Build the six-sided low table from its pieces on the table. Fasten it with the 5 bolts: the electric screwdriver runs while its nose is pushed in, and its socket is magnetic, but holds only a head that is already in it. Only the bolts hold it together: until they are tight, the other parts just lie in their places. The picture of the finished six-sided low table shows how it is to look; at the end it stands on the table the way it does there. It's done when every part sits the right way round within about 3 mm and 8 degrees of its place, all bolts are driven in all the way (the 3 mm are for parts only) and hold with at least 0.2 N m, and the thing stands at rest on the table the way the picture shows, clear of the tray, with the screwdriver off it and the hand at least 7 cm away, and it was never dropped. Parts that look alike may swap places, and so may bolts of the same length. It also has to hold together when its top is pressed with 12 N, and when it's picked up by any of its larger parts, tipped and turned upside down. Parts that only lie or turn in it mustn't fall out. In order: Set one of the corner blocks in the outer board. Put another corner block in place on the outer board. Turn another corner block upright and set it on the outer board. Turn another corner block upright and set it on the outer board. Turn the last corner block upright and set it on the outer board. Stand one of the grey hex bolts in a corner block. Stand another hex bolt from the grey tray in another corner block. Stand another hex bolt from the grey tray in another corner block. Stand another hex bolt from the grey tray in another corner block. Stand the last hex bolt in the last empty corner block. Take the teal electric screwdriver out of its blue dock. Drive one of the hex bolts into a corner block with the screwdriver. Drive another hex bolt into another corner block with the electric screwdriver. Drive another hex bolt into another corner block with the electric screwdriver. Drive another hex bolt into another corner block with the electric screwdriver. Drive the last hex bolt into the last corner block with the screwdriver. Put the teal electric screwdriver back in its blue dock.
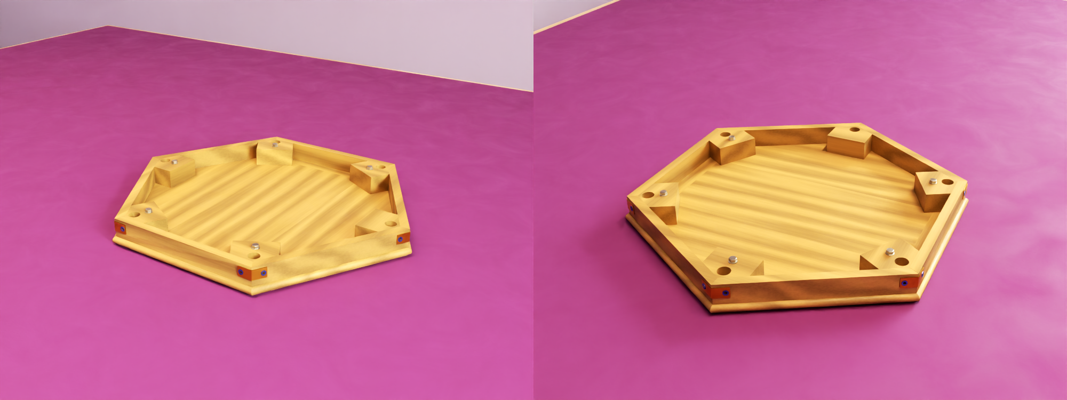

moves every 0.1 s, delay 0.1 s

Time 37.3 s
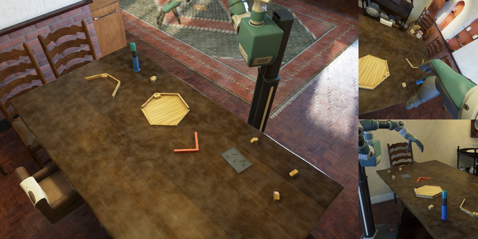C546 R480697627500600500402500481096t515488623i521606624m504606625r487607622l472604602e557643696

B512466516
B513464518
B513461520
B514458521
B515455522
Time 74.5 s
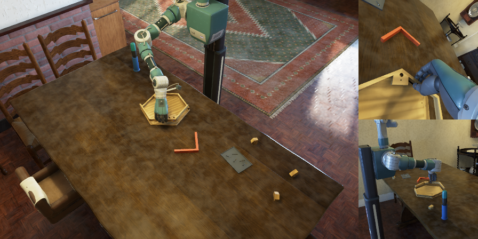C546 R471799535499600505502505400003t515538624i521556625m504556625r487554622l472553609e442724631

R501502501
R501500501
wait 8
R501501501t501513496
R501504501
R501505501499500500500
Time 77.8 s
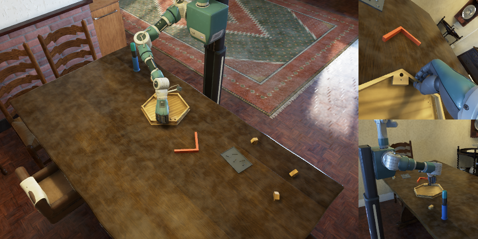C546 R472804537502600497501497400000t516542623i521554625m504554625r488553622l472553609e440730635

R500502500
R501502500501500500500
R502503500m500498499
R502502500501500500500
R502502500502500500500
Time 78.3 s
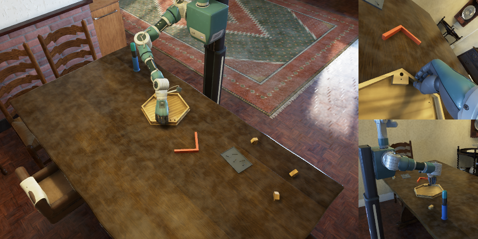C546 R472805537501600498502497400000t516542624i521554625m504554625r488553622l472552609e440730635

hold
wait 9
R502499500t500506498i500497499m500499500r500499500
Rt500501500i500499500m500499500r500499500
Rt500499500i500501500m500501500r500501500l500501500
Rt500499500i500502500m500502500r500502500l500502500
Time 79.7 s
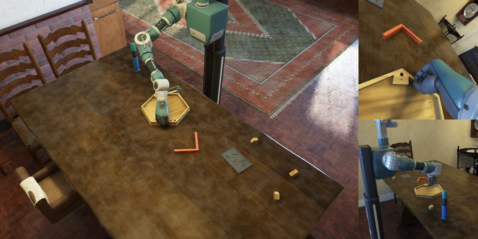C546 R472805537501600499502499400000t515541624i521555625m504555625r488553622l472552609e441730634

Rt500498500i500502500m500503500r500503500l500503500
Rt500498500i500503500m500503500r500503500l500504500
Rt500491500i500508500m500508500r500509499l499510500
Rt500489500i500509500m500509500r500511500l500511500
Rt500490500
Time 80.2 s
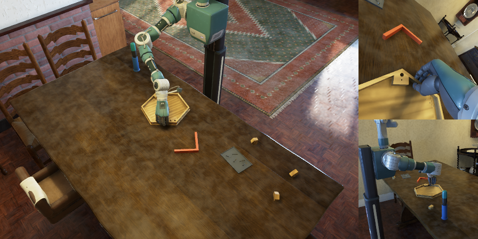C546 R473805537501600499502499400015t515533624i521563625m504563625r488562621l472562609e441730634

Rl501507500
Rl500504500
hold
R501494501t500498500i500501500m500501500r500502500l500502500
R501483501l500501500
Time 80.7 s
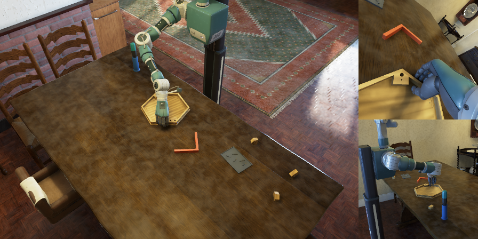C546 R473805537501600499502499400024t515528624i521566625m504566625r488567622l472569609e441730634

R501474501t500498500i500502500m500502500l500502500e494483500
R500473501
R501479500t500499500
R501490500
hold
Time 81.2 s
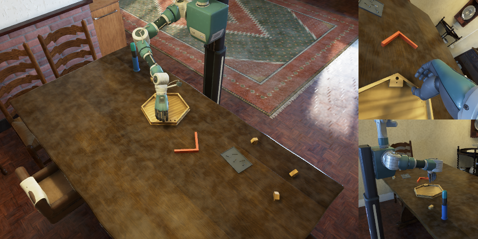C546 R472794537501600499502499400027t515526624i521568625m504568625r488568622l472571609e438723635

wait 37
Rt500497501i500504501m500498499
Rt499487502i498515502m501486490r500494497l501496499
Rt500474501i496527501m501476471r501477479l504482492
Rt501468499i495529499m502479458r502471458l507469473
Rt501474497i496523496m501492464r503481455l505473458
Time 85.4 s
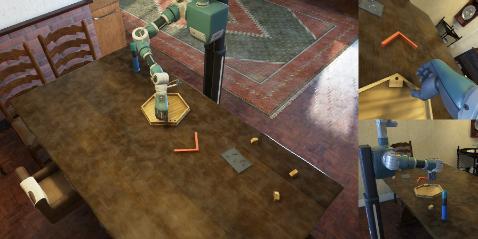C546 R472794537501600499502499400045t514508626i519589627m505548605r487552610l475559605e438723635

Rm501499481r502494469l502487460
Rm501498493r500500487l500498480
Rm500499496r500499494l501500494
Rr500501495l501501497
Rr500500498l501500498
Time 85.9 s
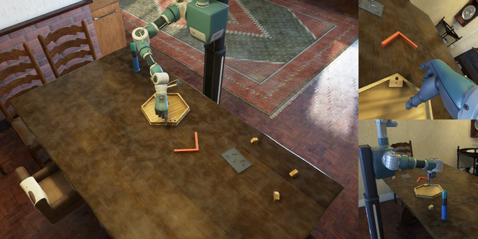C546 R472794537501600499502499400072t515488623i516606623m506543576r490539569l479538563e438723635

Rm500500499r500500499
R501499501r500500499l500500499
R502495501
R501487500e500487499
R501479500e501478498
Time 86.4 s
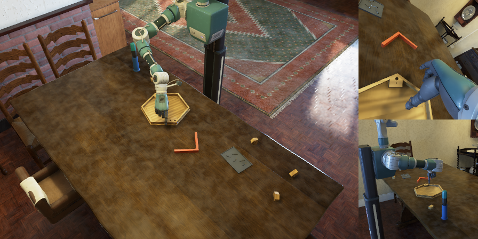C546 R472792537501600499502499400072t515488623i516606623m506543574r490540566l479539560e438721635

R501473500e501472499
R502471501e501471499
R501469500e502469500
R501470501e502470500
R501472501e503473500
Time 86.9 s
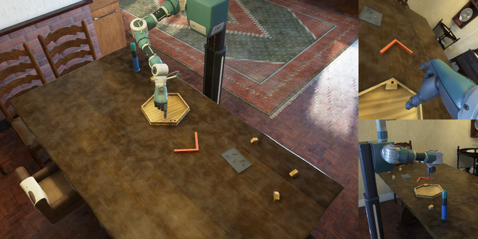C546 R472778537501600499501499400072t515488623i516606623m506543574r490540566l479539560e437708634

R501478500e503478500
R501486500
R501494501
R501498501e503498501
hold
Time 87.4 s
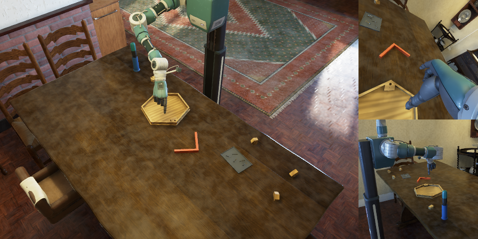C546 R472770537501600499502499400072t515488623i516606623m506543574r490540566l479539560e437699634

hold
hold
hold
hold
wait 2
R500501507500501500500t500503501i500497501
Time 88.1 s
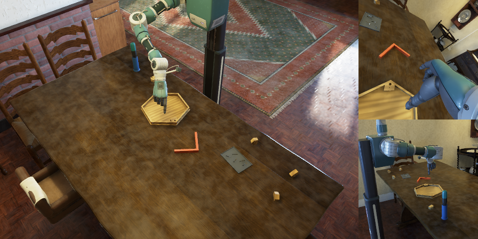C546 R472770537501600499502499400072t515488623i516606623m506543574r490540566l479539560e437699634

R497504520500502500500
R493508533500504500500t500504501i500495502
R491511543500505501500i500493502
R491512548500505501500t500507502i500487503m500500498r500501498l500500498
R491512550501505500500t500511502i500484502m500500497r500500497l500500497e481508539
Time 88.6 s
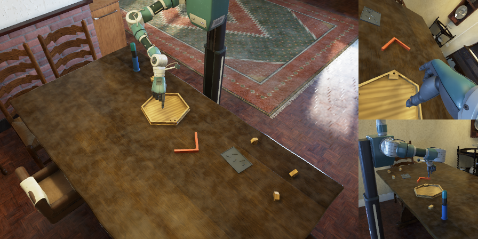C546 R469773552501600499495499400064t515492624i516599626m506543574r490540566l479539560e431701644

R491512549501506500500m500500497l501500497
R491513549501506500500t500509502i500490500m500500497r500500497l501500497
R490514550500506500500t500503501i500496500m500500497r500500497e489507543
R489514550500506500500t500506500i500495499m500500497l500500498
R490513549501506500500t500501500i500500499m500500497r500500497l500500498
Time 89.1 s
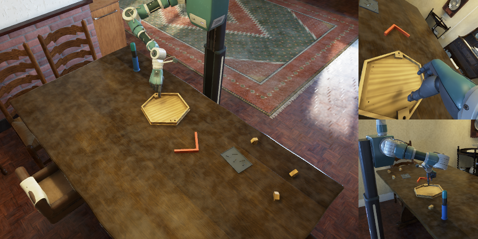C546 R463781581501600498484498401043t516505627i516582627m506544569r491540561l479539555e422707672

R491513549501505500500t500504500i500497500m500500497l500500498
R491513549501505501500t500506498i500496499m500500497r499500497l500501498
R491514551501506501500t500510498i500492499m500500497r499501498l500501498e500502547
R491514550501506500500i500495498m500500497
R490513549500506500500t499494498i499510499m500500506r500500506l500499505
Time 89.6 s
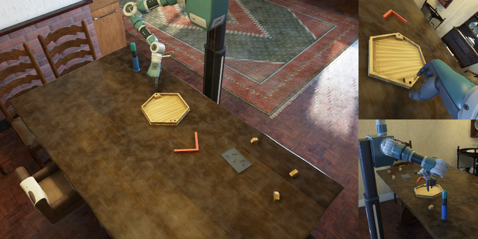C546 R457788607500600499473499404029t516515625i516574625m506544564r490540558l479540552e422709697

R490513549500506500500t499494499i499510500
R490513549501505500500e508492545
R490512547501505500500t500501500i500499500m500500505r500500502
R491512545500505500500r500500502l500500502
R492511540500505501500t500502500i500499500r500500502l500500502
